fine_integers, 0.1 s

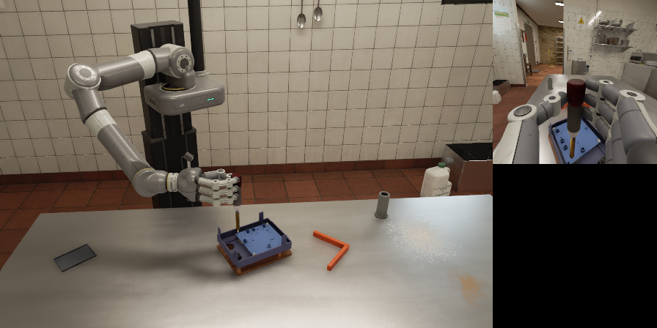R 607 -69 241, 60 80 -1, 80 -60 2, 27, tips 0 -24 175, 30 26 178, 0 26 178, -30 24 177. Base. Camera 1544 -600 883, -75 47 -47, 53 84 -2
60698,-6852,24103,-16702,-8575,-16653,2706,0,-2428,17469,3034,2622,17783,0,2609,17789,-3034,2356,17714,0,0,0

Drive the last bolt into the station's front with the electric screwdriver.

60511,-6751,24092,-16697,-8573,-16656,1199,0,356,16186,3034,1282,17442,0,922,17272,-3034,673,17040,0,-2,0
